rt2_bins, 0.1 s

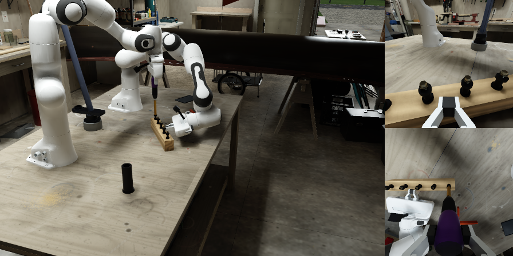R 336 106 1036, 0 -1 -100, -58 82 -1, 34. L 450 -15 829, -89 -42 -19, -43 90 0, 0. Camera 1007 -1458 1511, -26 88 -40, 96 29 2

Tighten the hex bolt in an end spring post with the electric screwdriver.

0 128 128 128 128 128 128 177 128 128 128 128 128 128 255
